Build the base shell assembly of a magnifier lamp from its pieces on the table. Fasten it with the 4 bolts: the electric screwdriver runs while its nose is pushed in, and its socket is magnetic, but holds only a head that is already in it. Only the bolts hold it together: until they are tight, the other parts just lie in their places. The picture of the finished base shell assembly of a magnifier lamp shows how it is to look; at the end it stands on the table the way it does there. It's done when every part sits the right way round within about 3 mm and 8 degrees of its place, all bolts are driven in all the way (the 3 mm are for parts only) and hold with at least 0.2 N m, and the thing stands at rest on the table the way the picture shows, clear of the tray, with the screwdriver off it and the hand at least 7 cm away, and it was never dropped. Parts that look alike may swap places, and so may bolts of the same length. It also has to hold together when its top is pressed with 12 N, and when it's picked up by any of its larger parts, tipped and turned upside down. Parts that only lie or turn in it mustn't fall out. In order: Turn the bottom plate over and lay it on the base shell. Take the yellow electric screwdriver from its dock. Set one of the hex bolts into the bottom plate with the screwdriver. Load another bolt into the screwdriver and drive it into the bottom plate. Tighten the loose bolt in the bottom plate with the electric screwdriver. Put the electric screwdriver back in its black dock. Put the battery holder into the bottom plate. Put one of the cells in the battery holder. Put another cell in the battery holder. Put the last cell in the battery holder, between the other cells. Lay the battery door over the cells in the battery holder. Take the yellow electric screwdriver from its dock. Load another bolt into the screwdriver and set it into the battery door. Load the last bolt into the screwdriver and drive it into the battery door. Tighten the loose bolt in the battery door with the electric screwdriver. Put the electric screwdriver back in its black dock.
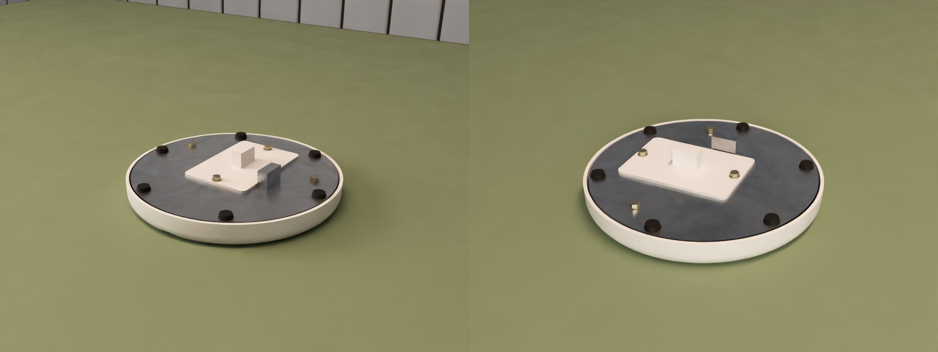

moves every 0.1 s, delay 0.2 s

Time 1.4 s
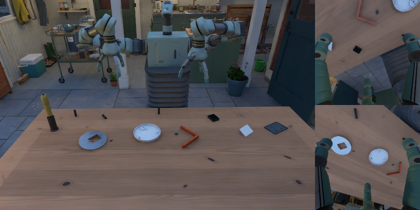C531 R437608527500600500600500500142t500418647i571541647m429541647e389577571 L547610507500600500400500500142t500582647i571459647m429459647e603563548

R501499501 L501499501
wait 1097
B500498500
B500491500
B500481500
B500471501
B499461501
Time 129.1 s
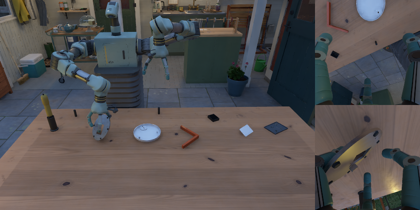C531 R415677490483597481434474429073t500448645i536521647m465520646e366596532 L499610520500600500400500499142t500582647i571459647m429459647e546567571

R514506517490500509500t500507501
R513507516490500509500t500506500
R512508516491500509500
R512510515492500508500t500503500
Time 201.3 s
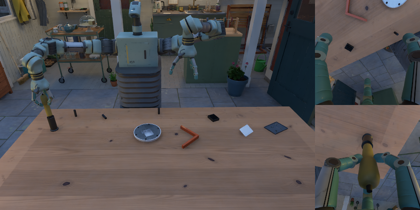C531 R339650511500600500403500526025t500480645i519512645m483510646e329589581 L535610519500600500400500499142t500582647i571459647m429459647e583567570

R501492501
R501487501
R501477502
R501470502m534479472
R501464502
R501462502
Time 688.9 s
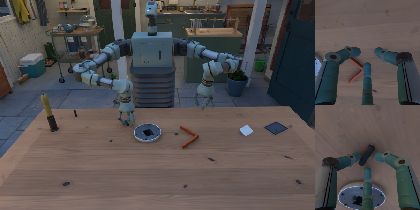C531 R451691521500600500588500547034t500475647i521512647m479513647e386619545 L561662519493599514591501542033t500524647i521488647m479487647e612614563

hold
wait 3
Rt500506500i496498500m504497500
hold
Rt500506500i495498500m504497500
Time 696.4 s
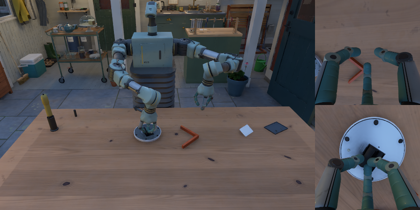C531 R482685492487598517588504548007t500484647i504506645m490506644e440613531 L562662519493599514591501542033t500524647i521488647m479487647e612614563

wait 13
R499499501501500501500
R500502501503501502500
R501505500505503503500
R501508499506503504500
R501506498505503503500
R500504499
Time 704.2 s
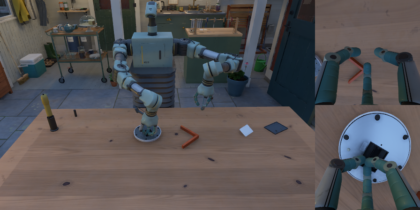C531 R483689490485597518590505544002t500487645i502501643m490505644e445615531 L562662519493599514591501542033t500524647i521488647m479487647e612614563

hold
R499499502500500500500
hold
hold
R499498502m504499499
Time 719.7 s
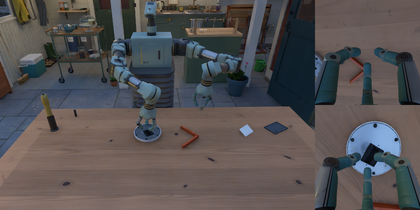C531 R481678490485597518589506544032t500476647i520512647m479512647e440607531 L560662519492599514591501543033t500524647i521488647m479487647e609614563

B501448500
B501442499
B501436499
B500431499
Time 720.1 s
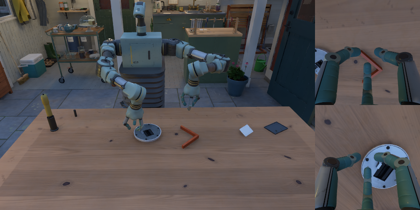C531 R460678490485597518590505544032t500476647i520512647m479512647e423607531 L539662519493599513591501542033t500524647i521488647m479487647e593614563

B500428500
B500425500
B500424500
B500424499
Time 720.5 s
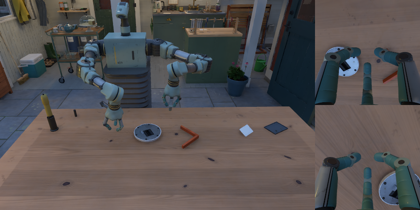C531 R433678490485597518590505544032t500476647i520512647m479512647e397607531 L512662519493599514591501542033t500524647i521488647m479487647e566614562

B501425499
B501427499
B501431500
B500436500
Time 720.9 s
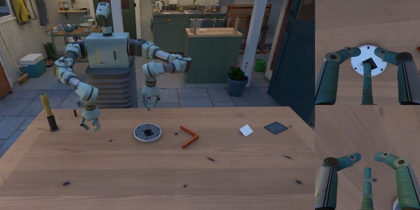C531 R402678490485597518590505544032t500476647i520512647m479512647e367607531 L481662519493599513591501542033t500524647i521488647m479487647e536614562

B500442500
B500449499
B500457499
B500465500
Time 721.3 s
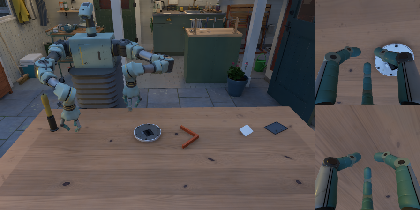C531 R377678490486597518590505544032t500476647i520512647m479512647e341607531 L456662519493599514591501542033t500524647i521488647m479487647e510614562

B500474500
B501483500
hold
hold
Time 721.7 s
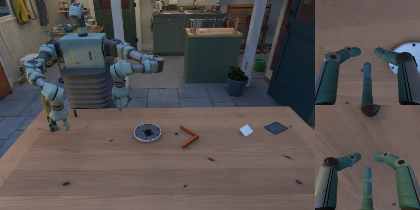C531 R363678490486597518590505544032t500476647i520512647m479512647e326607531 L442662519493599514591500542033t500524647i521488647m479487647e495614562

hold
hold
hold
hold
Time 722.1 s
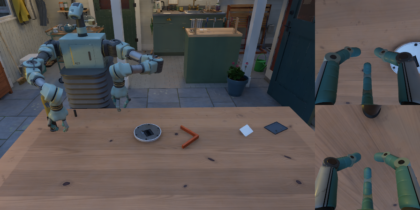C531 R363678490485597518590506544032t500476647i520512647m479512647e324607531 L443662518493599514591501542033t500524647i521488647m479487647e493614562

hold
hold
hold
hold
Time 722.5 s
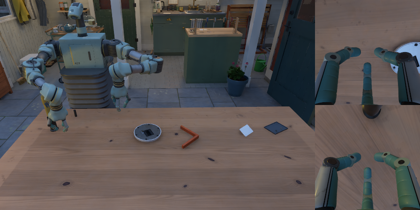C531 R363678490485597518590505544032t500476647i520512647m479512647e324607530 L442662518493599514591501542033t500524647i521488647m479487647e493614562

hold
hold
hold
hold
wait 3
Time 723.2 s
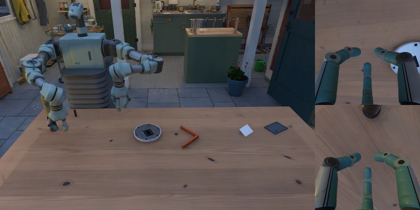C531 R363678490485597518590505544032t500476647i520512647m479512647e324607531 L442662518493599514591501542033t500524647i521488647m479487647e493614562

hold
R499497502 L497499502500502500500
R499494502 L493499504499507501500
R499487502 L485500506498516502500
R497479503 L476501509497526503500
R495467503 L466502512496537503500
R492456504 L457503515495548504500
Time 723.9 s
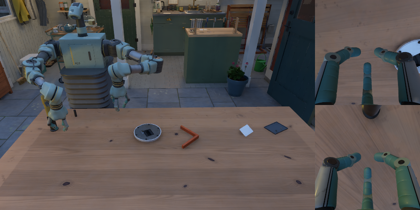C531 R363676490485597518590505544032t500476647i520512647m479512647e324607530 L440662519493599513595502532033t500524647i521488647m479487647e493614562

R490446504 L451504518494555505500
R488441506 L448504518494559505500
R486439507 L448504519495559505500
R486439508 L448502518495560504500
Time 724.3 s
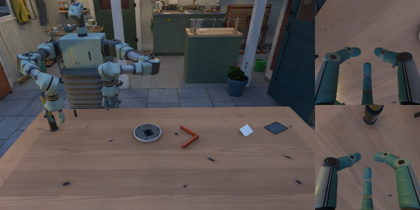C531 R361662491485597518590506544032t500476647i521512647m479512647e320598530 L426664524495599511597507479033t500524647i521488647m479487647e488614557

R486440508 L448502518495560504500
R485441508 L449503519495560504500
R481446510 L449503519496559503500
R473454513 L449504519496558503500
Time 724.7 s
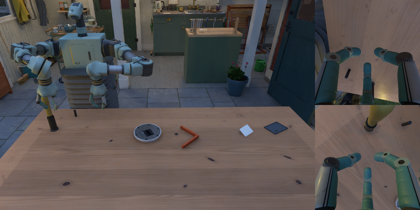C531 R357642493485597518590506544032t500476647i521512647m479512647e316584532 L409665529497600508561508421033t500524647i521488647m479487647e478613548

R462466517 L448504518496558502500
R452477521 L448505519496559502500
R444487524 L447505519496559501500
R439493526 L447503519497560501500
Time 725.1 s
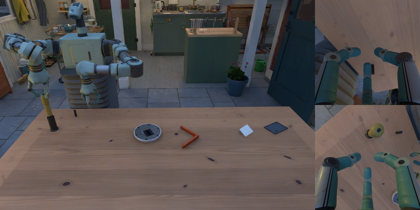C531 R347627496485597518590506544032t500476647i521512647m479512647e308573536 L392667535498600505497505400033t500524647i521488647m479487647e465610539

R436497528 L449504519497558501500
R435499528 L451506519497554500500
R435500528e440504526 L457510517498545500500
R435500528 L464511515498535500500
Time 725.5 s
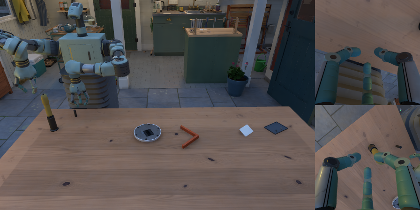C531 R327625505485597518590505544032t500476647i521512647m479512647e287569542 L375669540500600502434501425033t500524647i521488647m479487647e446606532

R440499526 L473511510499523501500
R448498523 L482509507499513501500
R462499519 L491506504i501500500
R475498514 L497503502
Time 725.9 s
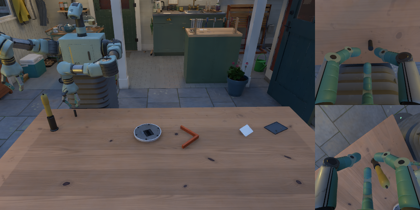C531 R308625512486597518590505544032t500476647i521512647m479512647e267570552 L363672545501600500411501454033t500524647i521488647m479487647e431605530

R486499509
hold
L501499501
hold
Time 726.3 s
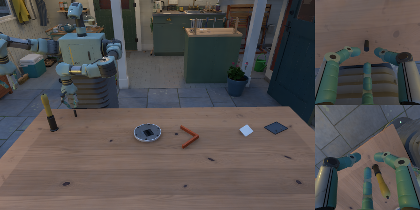C531 R297625517486597518590505544032t500476647i521512647m479512647e258570559 L361674545500600500409500458034t500524647i522488647m479487647e428606530

R501498502
hold
hold
hold
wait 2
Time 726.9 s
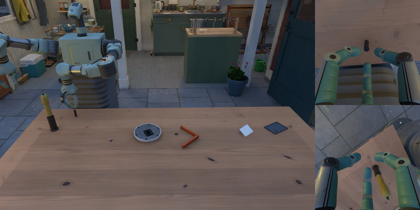C531 R296625518485597518590505544032t500476647i521512647m479512647e257570559 L361674545500600500409500458034t500524647i522488647m479487647e428606530

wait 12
L501500501
L501505501
L501512501
L501519501
L501524500
L501524500
L501521501
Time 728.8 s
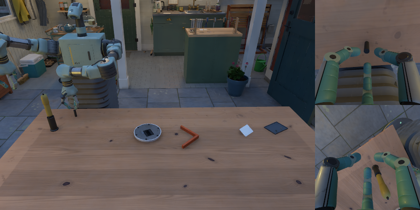C531 R296625518485597518590505544032t500476647i521512647m479512647e257570559 L361678545500600500409500458034t500524647i522488647m479487647e428609530

L501516502500500500500
L501511502
L501506502
hold
